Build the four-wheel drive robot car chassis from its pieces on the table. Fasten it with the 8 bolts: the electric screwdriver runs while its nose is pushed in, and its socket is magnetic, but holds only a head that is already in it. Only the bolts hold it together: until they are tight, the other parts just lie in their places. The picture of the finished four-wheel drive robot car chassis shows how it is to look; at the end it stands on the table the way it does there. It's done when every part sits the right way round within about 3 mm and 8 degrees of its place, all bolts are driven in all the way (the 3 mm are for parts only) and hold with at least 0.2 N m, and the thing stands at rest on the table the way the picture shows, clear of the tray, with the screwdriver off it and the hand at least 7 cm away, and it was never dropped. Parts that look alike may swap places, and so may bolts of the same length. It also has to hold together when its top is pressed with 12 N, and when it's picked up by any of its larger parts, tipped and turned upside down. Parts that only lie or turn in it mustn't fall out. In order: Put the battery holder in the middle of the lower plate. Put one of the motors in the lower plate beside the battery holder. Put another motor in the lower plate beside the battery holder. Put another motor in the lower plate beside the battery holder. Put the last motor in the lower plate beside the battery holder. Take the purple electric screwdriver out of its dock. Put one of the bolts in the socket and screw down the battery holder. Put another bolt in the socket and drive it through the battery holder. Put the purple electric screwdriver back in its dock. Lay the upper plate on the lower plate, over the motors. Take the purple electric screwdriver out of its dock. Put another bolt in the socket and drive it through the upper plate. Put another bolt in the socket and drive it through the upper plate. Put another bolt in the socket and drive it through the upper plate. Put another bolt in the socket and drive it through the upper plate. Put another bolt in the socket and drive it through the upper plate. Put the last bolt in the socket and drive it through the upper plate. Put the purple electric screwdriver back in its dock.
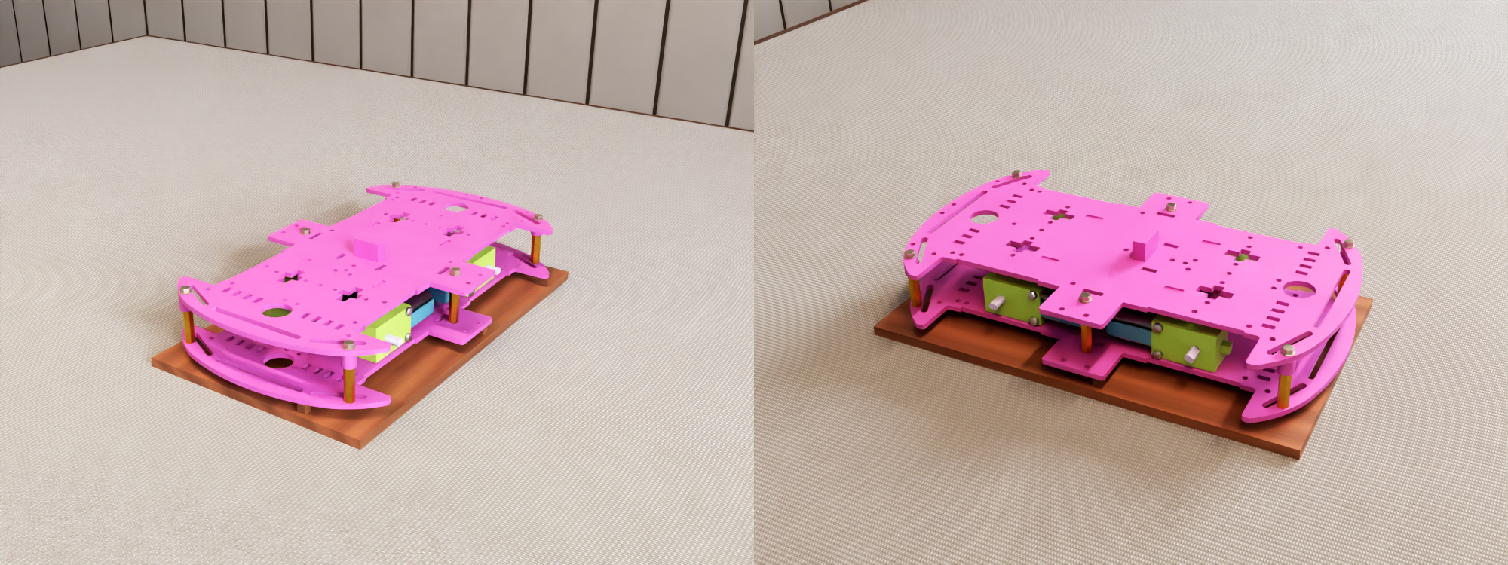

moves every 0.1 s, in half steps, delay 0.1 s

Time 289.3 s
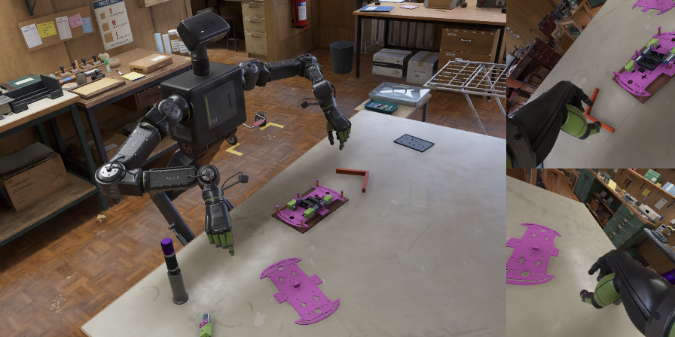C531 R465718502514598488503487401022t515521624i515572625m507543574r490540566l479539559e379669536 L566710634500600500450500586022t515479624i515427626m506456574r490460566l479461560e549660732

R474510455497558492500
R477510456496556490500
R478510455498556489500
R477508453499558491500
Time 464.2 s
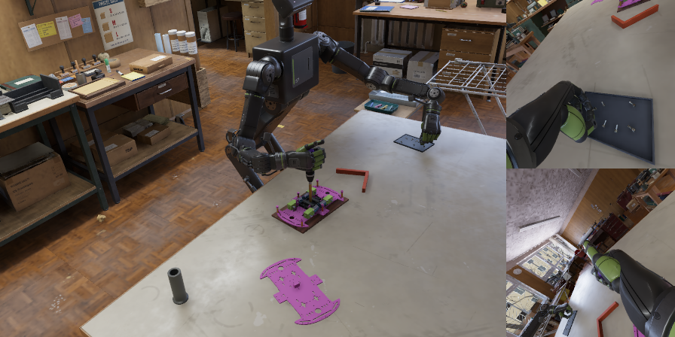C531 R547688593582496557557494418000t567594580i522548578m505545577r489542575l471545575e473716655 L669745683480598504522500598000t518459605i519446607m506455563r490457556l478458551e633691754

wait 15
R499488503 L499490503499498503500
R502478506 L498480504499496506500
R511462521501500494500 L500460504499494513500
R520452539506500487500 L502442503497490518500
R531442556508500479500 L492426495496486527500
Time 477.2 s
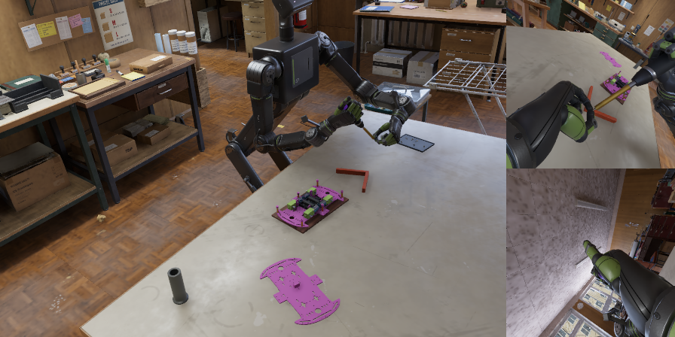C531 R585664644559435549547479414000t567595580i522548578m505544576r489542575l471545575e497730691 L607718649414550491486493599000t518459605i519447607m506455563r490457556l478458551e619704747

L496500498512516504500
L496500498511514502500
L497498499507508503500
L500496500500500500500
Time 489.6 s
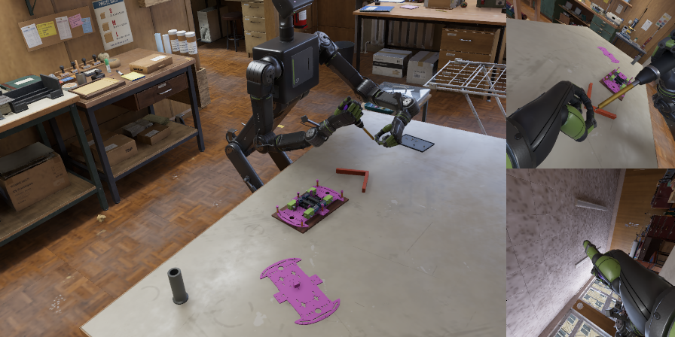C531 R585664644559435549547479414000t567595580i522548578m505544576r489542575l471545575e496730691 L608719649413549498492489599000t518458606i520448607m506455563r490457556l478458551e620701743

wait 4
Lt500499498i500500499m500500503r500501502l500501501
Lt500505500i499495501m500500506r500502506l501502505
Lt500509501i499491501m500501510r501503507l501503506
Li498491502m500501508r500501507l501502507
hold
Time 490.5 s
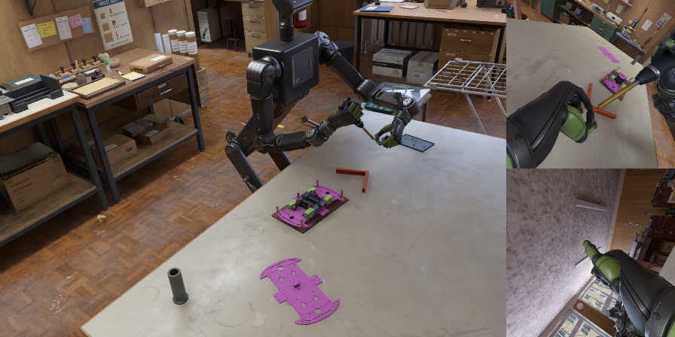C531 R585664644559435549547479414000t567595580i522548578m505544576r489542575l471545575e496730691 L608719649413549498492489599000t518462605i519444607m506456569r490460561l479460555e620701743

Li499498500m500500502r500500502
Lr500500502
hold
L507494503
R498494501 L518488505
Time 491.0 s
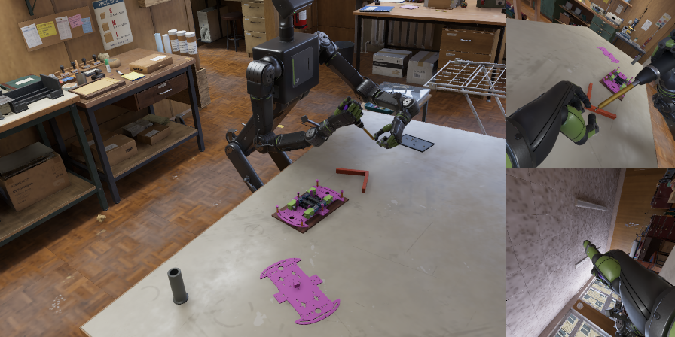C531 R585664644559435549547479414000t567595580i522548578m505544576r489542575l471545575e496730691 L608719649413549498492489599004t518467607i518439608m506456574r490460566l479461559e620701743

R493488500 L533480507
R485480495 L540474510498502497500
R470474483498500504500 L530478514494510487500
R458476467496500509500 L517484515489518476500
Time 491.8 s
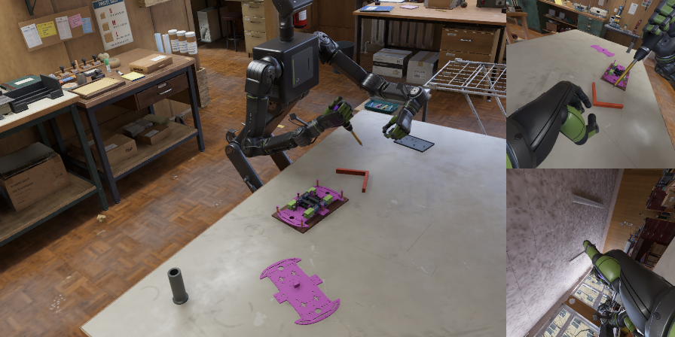C531 R575661634565443551549480415000t567595580i522548578m505544576r489542575l471545575e481726676 L618714653425565505506499600005t518467607i518439608m506456574r490460566l479461559e625693742

R441514422490500525500 L493496526484530460500
R441518422490500525500 L490496530483530459500
R443522425487500525500e453454452 L492496529483530461500
R441524426487500525500 L491496527483532461500
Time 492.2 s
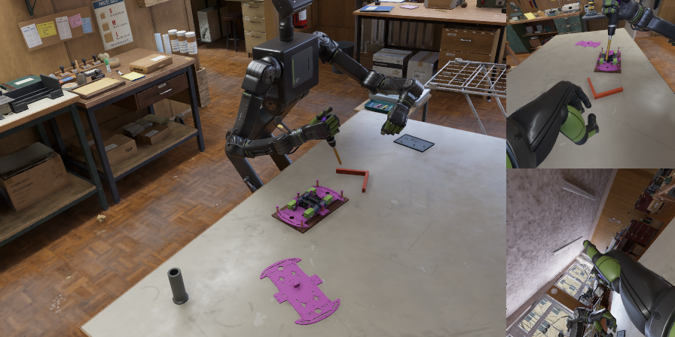C531 R560666614575463555553485417000t567595580i522548578m505544576r489542575l471545575e466716662 L617714659455589510533506594005t518467607i518439608m506456574r490460566l479461559e628692745

R442526428490500525500 L491498527484530460500
R445528428490500525500 L491498527485528462500
R451528434489500524500 L493496523487524468500
R456530442490500521500 L496498519489520476500
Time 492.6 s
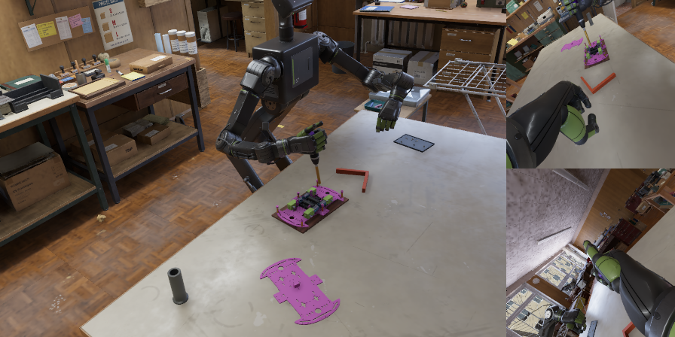C531 R549672599580480557556488418000t566595580i522548578m505544576r489542575l471545575e458707653 L617714663482598506553505585005t518467607i518439608m506456574r490460566l479461559e630692750

R471538466494500513500 L497498514493514485500
R486542485497500507500e500498496 L498498508496508490500
R496536498498500504500 L499498506
R498520501
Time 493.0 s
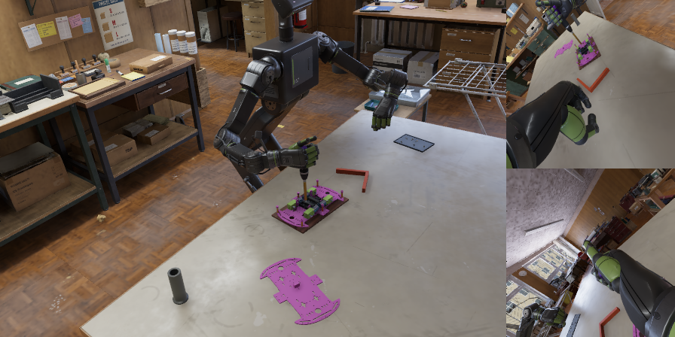C531 R540683588581493558557491418000t566595580i522548578m505544576r489542575l471545575e458703649 L616714666499600500564500576005t518467607i518439608m506456574r490460566l479461559e631692753

R499508503
L499498503
hold
hold
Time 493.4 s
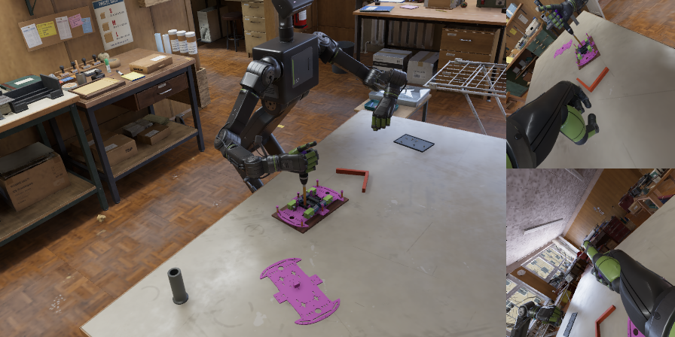C531 R540686588582494558557491418000t566595580i522548578m505544576r489542575l471545575e458704649 L616714667500600500565500576005t518467607i518439608m506456574r490460566l479461559e631692753

hold
hold
R500494504499500503500
hold
R499496503
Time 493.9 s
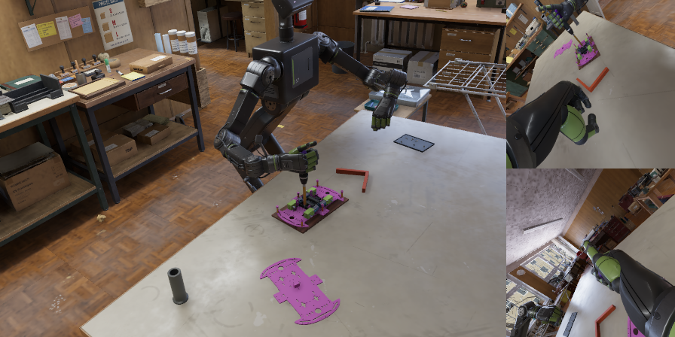C531 R540686588582494558557492418000t566595580i522548578m505544576r489542575l471545575e458704649 L616714666499600500565500576005t518467607i518439608m506456574r490460566l479461559e631692753

hold
hold
hold
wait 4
R500496504
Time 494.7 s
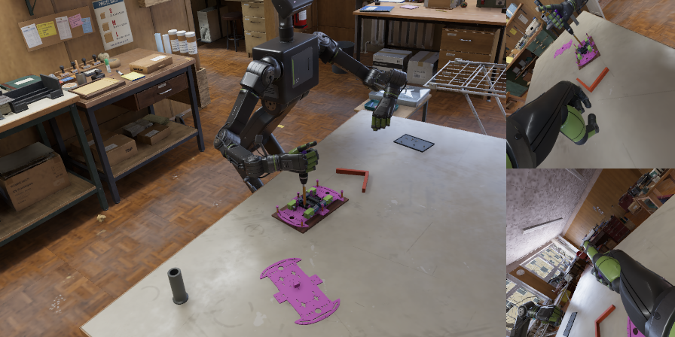C531 R540686588582494558557492418000t566595580i522548578m505544576r489542575l471545575e458704649 L616714666499600500565500576005t518467607i518439608m506456574r490460566l479461559e631692753

R503498505
R503500505
R503500505
R500500504
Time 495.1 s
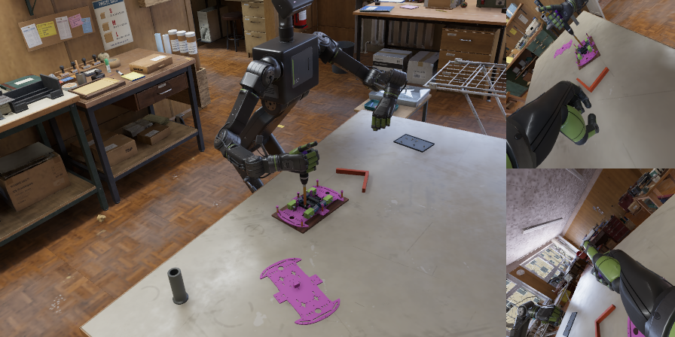C531 R541687588582494558557492418000t566595580i522548578m505544576r489542575l471545575e458704649 L616714666499600500565500576005t518467607i518439608m506456574r490460566l479461559e631692753

hold
R499498503
R499498503
R499498503
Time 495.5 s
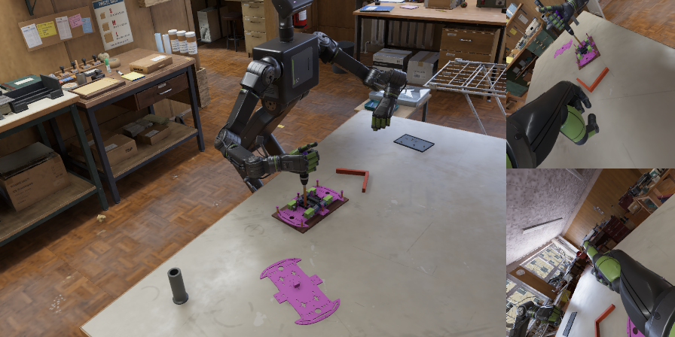C531 R541687588582494558557492418000t566595580i522548578m505544576r489542575l471545575e458704649 L616714666499600500565500576005t518467607i518439608m506456574r490460566l479461559e631692753

R499498503
R500500504
R502500503
hold
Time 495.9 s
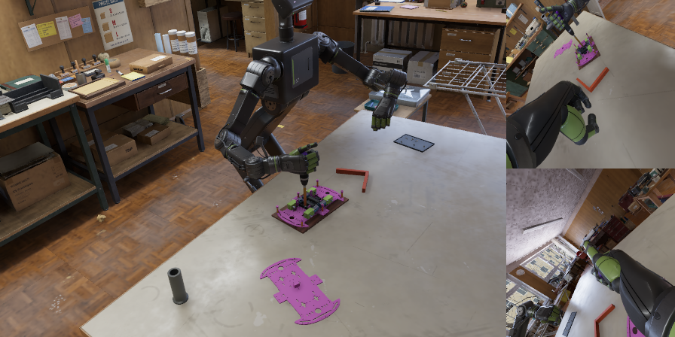C531 R541687588582494558557492418000t566595580i522548578m505544576r489542575l471545575e458704649 L616714667499600500565500576005t518467607i518439608m506456574r490460566l479461559e631692753

hold
hold
R499496503
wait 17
R499498503
hold
hold
R498498501
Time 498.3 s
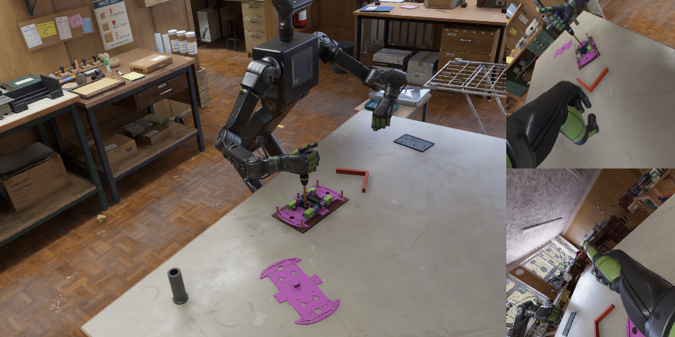C531 R541688588582495558557492418000t566595580i522548578m505544576r489542575l471545575e458704649 L616714667499600500565500576005t518467607i518439608m506456574r490460566l479461559e631692753

hold
R498498501
R500498500
R503498501
hold
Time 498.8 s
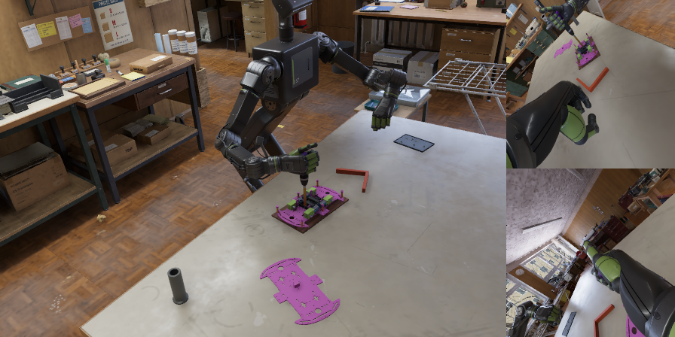C531 R541688588582495558557492418000t566595580i522548578m505544576r489542575l471545575e459704649 L616714667499600500565500576005t518467607i518439608m506456574r490460566l479461559e631692753

R503496505
R502496506
R497496507
hold
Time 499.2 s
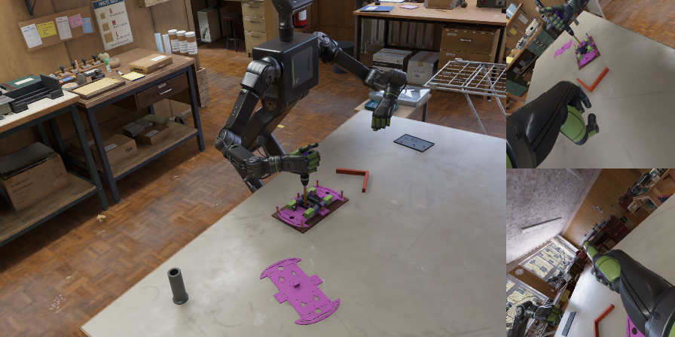C531 R541688588582495558557492418000t566595580i522548578m505544576r489542575l471545575e459704649 L616714666499600500565500576005t518467607i518439608m506456574r490460566l479461559e631692753

R496496505
R497498502
R497498499
R501498497
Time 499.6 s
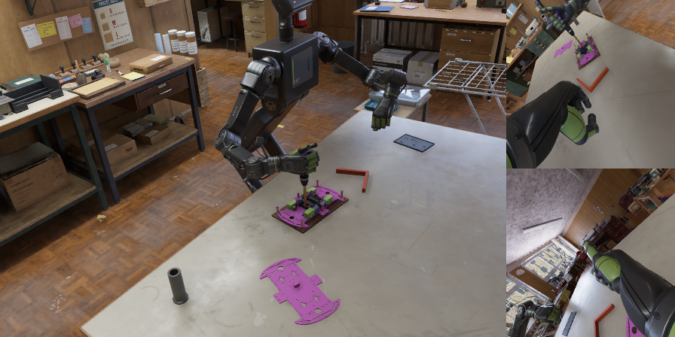C531 R541688588582494558557492418000t566595580i522548578m505544576r489542575l471545575e459705649 L616714666499600500565500576005t518467607i518439608m506456574r490460566l479461559e631692753

R502498499
R502498503
R502498506
R500500507
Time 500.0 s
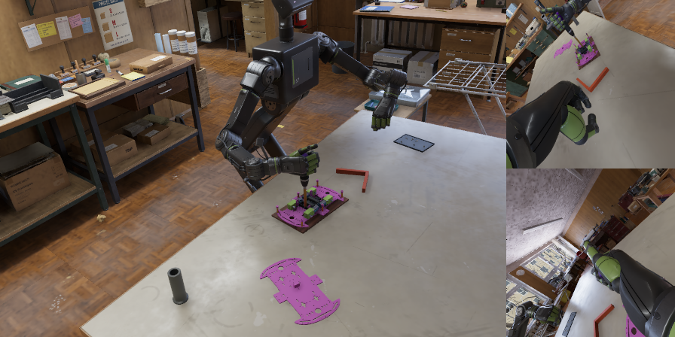C531 R541688588582494558557492418000t566595580i522548578m505544576r489542575l471545575e459705649 L616714666499600500565500576005t518467607i518439608m506456574r490460566l479461559e631692753

hold
R499498503m500500496
hold
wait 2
Re577556517
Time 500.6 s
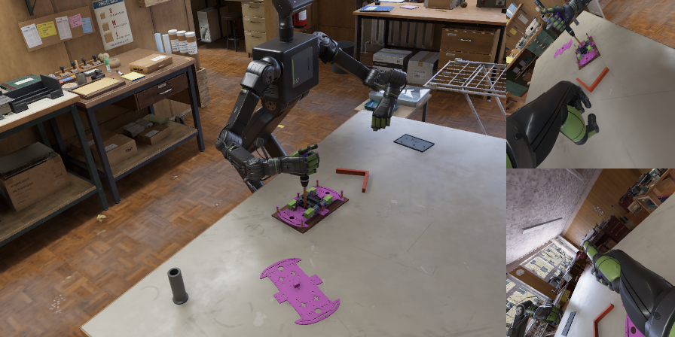C531 R541689588582494558557492418000t566595580i522548578m505544576r489542575l471545575e459705649 L616714667499600500565500576005t518467607i518439608m506456574r490460566l479461559e631692753

hold
hold
R499496503498500501500
R498496504
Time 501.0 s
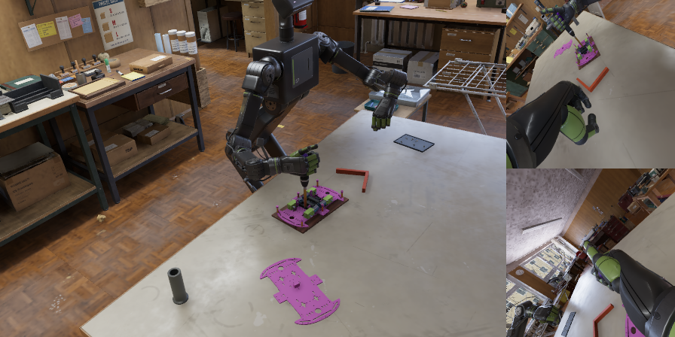C531 R541689588582494557557492418000t566595580i522548578m505544576r489542575l471545575e469712652 L617715666499600500565500576005t518467607i518439608m506456574r490460566l479461559e631692753

hold
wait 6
R499500503
R499504503
R499506503
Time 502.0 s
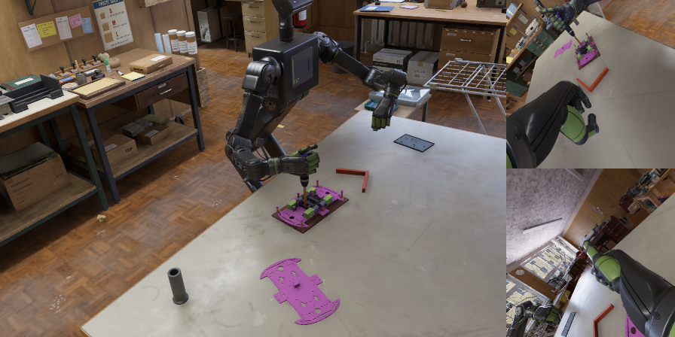C531 R541689588582494557557491418000t566595580i522548578m505544576r489542575l471545575e469712652 L616714666499600500565500576005t518467607i518439608m506456574r490460566l479461559e631692753

Rr500500496
R501506502
hold
hold
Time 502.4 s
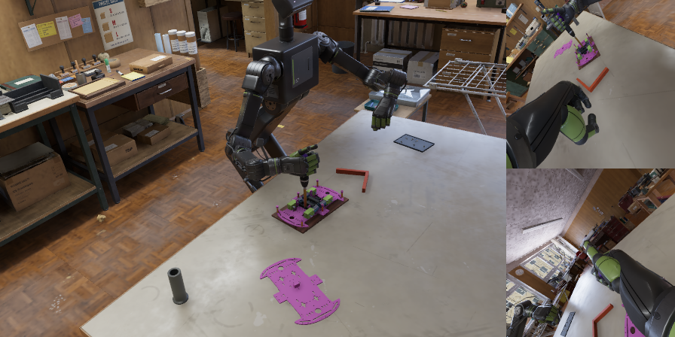C531 R541689588582495557557491418000t566595580i522548578m505544576r489542575l471545575e469712652 L616714667499600500565500576005t518467607i518439608m506456574r490460566l479461559e631692753

hold
hold
hold
R499504503e515508505
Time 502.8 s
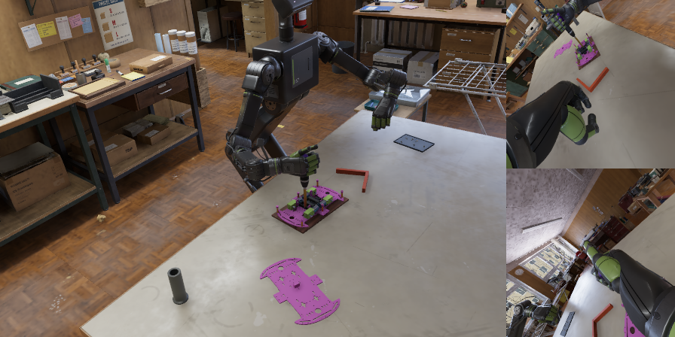C531 R541690588582495557557491418000t566595580i522548578m505544576r489542575l471545575e469712652 L616714667499600500565500576005t518467607i518439608m506456574r490460566l479461559e631692753

hold
R499506503
hold
hold
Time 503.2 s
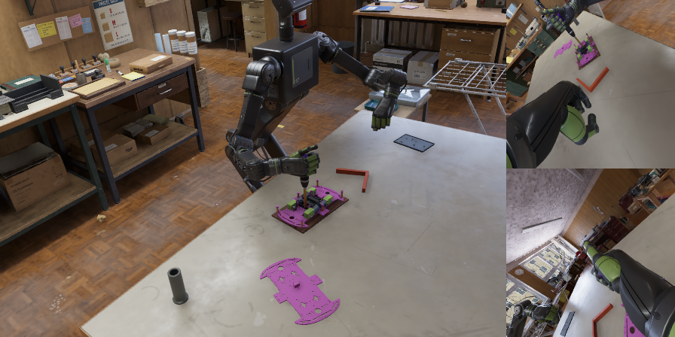C531 R541690588582495557557491418000t566595580i522548578m505544576r489541575l471545575e471713652 L616714667499600500565500576005t518467607i518439608m506456574r490460566l479461559e631692753

R498506501
hold
Ri500499496
R499506503
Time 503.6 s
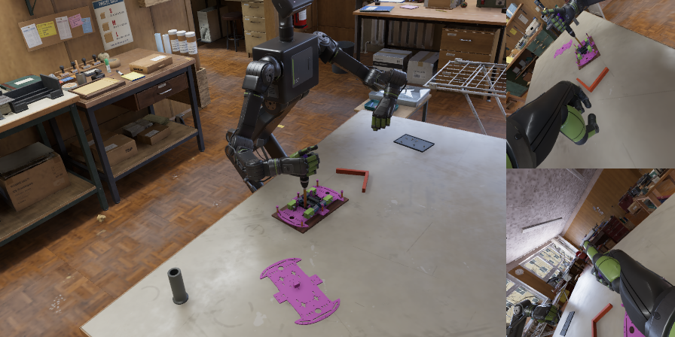C531 R541690588582495557557491418000t566595580i522548578m505544576r489541575l471545575e471713652 L616714667499600500565500576005t518467607i518439608m506456574r490460566l479461559e631692753

hold
hold
hold
R498506501
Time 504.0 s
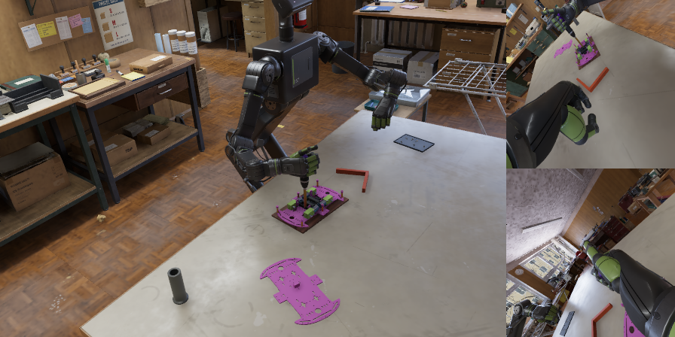C531 R541690588582495557557491418000t566595580i522547577m505544576r489541575l471545575e471713652 L616714667499600500565500576005t518467607i518439608m506456574r490460566l479461559e631692753

hold
R499506503
hold
hold
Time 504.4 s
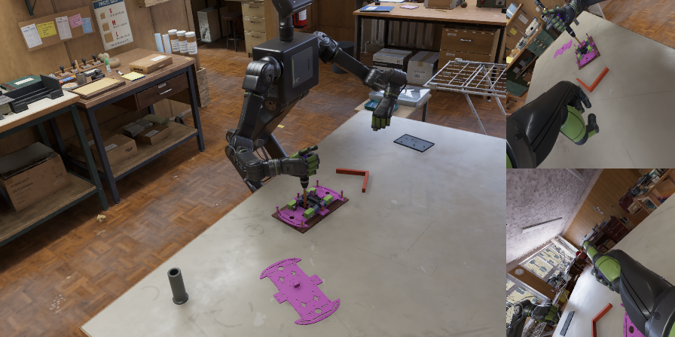C531 R541691588582495557557491418000t566595580i522547577m505544576r489541575l471545575e471713652 L616714667499600500565500576005t518467607i518439608m506456574r490460566l479461559e631692753

R498506501
hold
hold
hold
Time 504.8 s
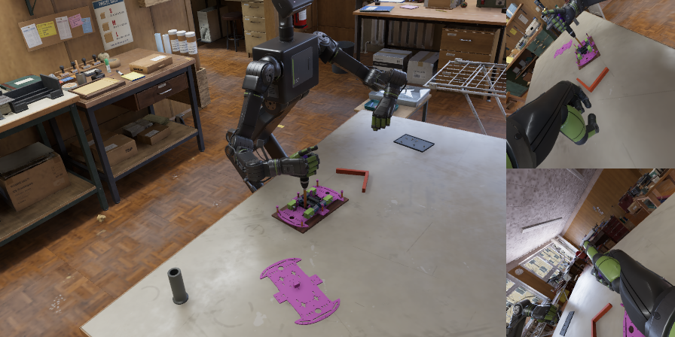C531 R541691588582495557557491418000t567595580i522547577m505544576r489541575l471545575e471713652 L616714667499600500565500576005t518467607i518439608m506456574r490460566l479461559e631692753

R499506503
hold
hold
R498506501
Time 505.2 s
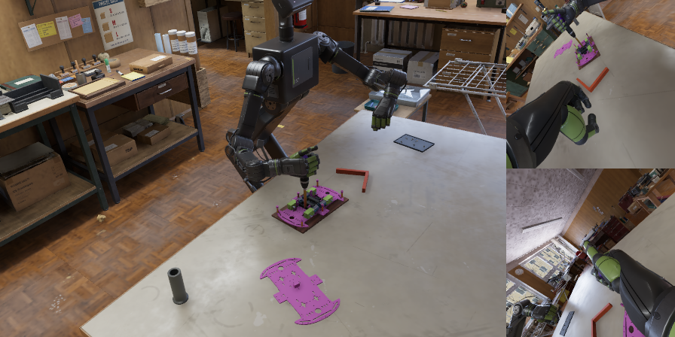C531 R541691588582495557557491418000t567595580i522547577m505544576r489541575l471545575e471713652 L616714667499600500565500576005t518467607i518439608m506456574r490460566l479461559e631692753

Rm500501495r500500496
hold
hold
R499508503
hold
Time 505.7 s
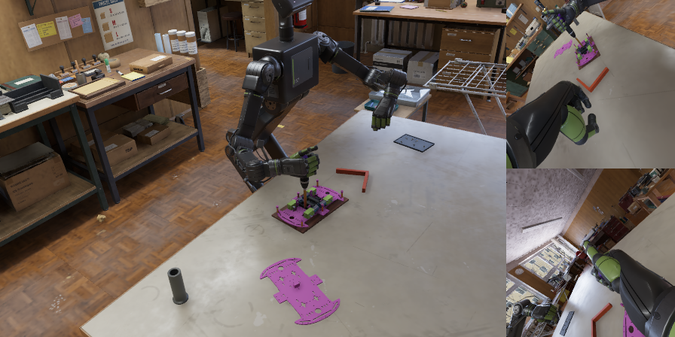C531 R541691588582495557557491418000t567595580i522547577m505543576r489541575l471545575e471713652 L616714667499600500565500576005t518467607i518439608m506456574r490460566l479461559e631692753

R498506501
R498506501
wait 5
R498500501
R498492501
R498492501
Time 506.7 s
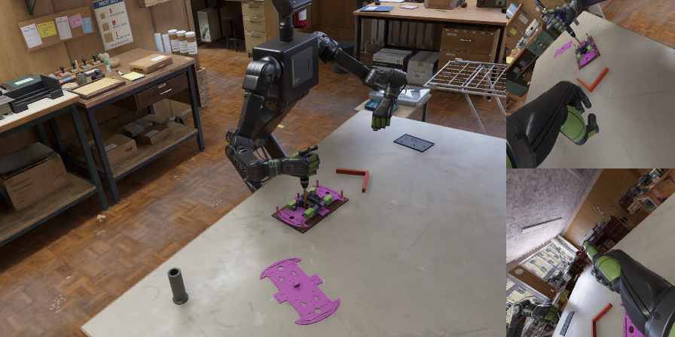C531 R541691588582495557557491418000t567595580i522547577m505543576r489541574l471545575e471713652 L616714667499600500565500576005t518467607i518439608m506456574r490460566l479461559e631692753

R497492502
R498490504
R499488506
R500486504
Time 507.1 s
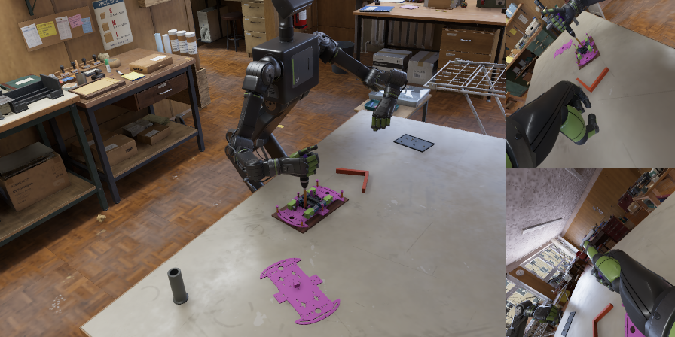C531 R541690588582494557557492418000t567595580i522547577m505543576r489540574l471545575e471713652 L616714666500600500565500576005t518467607i518439608m506456574r490460566l479461559e631692753

R500486504
R500488504l500499499
R499488503
hold
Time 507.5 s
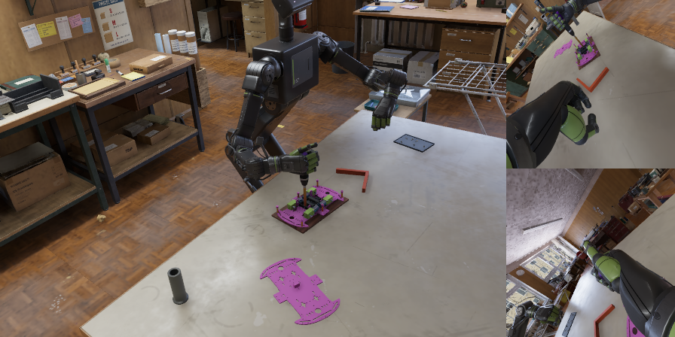C531 R541688588582494557557491418000t567595580i522547577m505543576r489540574l471545575e471713652 L616714667499600500565500576005t518467607i518439608m506456574r490460566l479461559e631692753

hold
Rl500499498
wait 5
R500492504
R500484504
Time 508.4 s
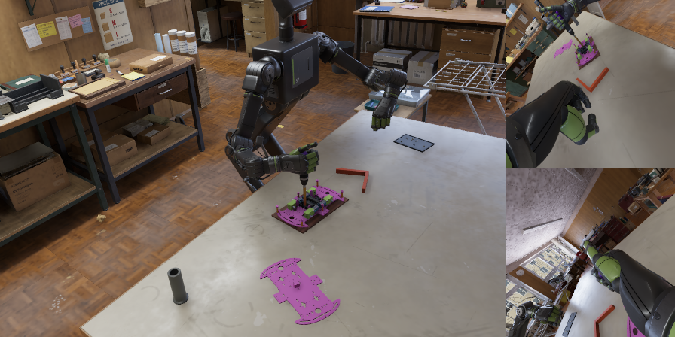C531 R541687588582494557557491418000t567595580i522547577m505543576r489540574l471544574e470713652 L616714666499600500565500576005t518467607i518439608m506456574r490460566l479461559e631692753

R499468503
R501446502
R503428501
R504414502
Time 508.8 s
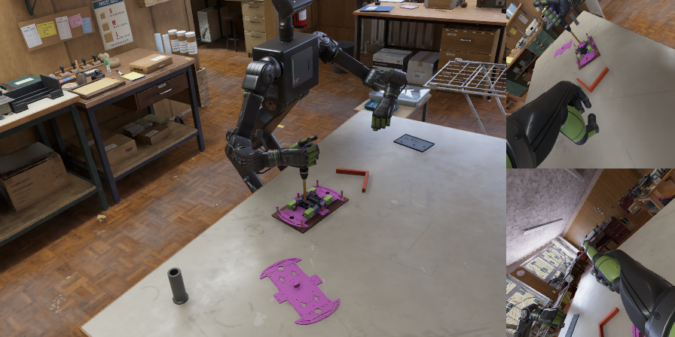C531 R541679588582494557557491418000t567595580i522547577m505543576r489540574l471544574e469711650 L616714666499600500565500576005t518467607i518439608m506456574r490460566l479461559e631692753

R502412503498500504500
R500420504
R499436503
R499456503
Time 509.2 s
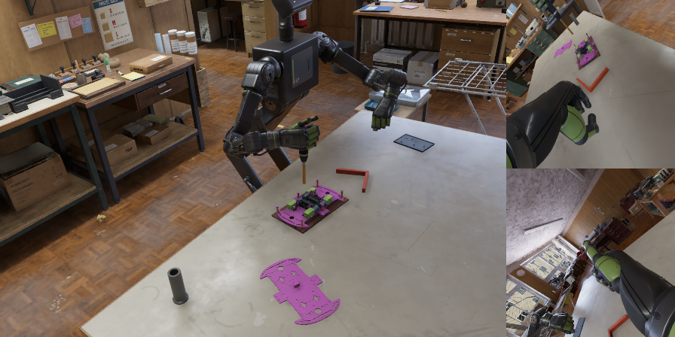C531 R542662588582496557557492418000t567595580i522547577m505543576r489540574l471544574e467705644 L616714666499600500565500576005t518467607i518439608m506456574r490460566l479461559e631692753

R499474503
hold
hold
hold
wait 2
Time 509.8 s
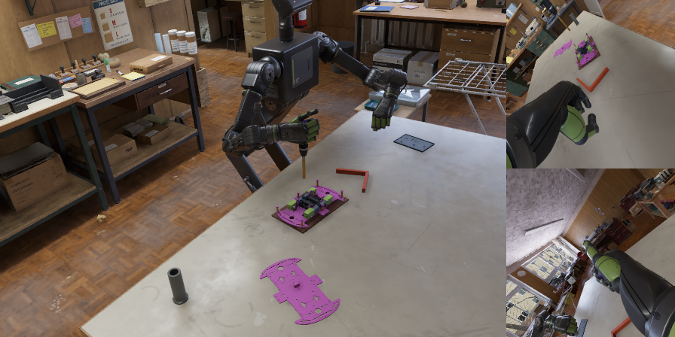C531 R542658588582495557557492418000t567595580i522547577m505543576r489540574l471544574e466703642 L616714666499600500565500576005t518467607i518439608m506456574r490460566l479461559e631692753

B500498500
B500494500
B499488500
B499482500
B499477500
